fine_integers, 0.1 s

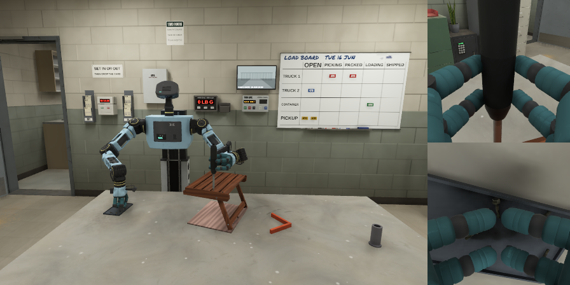R 531 -171 7, 0 0 -100, 99 15 0, 3, tips 19 -10 109, 19 10 109, -19 10 109, -19 -10 109. L 699 359 319, 82 -57 -1, -57 -82 1, 21, tips 18 19 130, 19 -18 130, -19 -19 130, -19 19 130. Base. Camera 1825 425 625, -98 -6 -18, -6 100 0
53115,-17088,695,-20538,-23771,-12,333,1857,-966,10895,1857,987,10929,-1857,953,10869,-1857,-951,10868,69945,35895,31933,18851,-5900,18569,2107,1845,1897,12964,1857,-1830,12994,-1857,-1853,13009,-1857,1878,12987,0,0,0

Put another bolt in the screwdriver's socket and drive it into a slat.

53098,-17110,706,-20538,-23771,-18,317,1857,-1006,10852,1857,967,10895,-1857,918,10836,-1857,-916,10836,69867,35967,31728,18838,-5900,18588,628,1852,-297,12010,1857,1653,10904,-1857,1839,10716,-1757,-1663,10826,11,-24,1
